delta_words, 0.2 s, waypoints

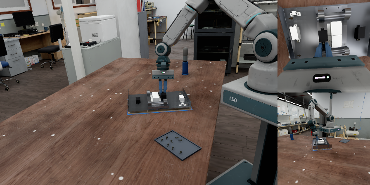R 94 455 1018, -6 95 -29, -100 -7 -1, 10. Base. Camera 497, -3 40 92, 100 7 0

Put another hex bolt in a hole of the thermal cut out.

R right 1 up 12 away 1 tipaway 1 B500500500
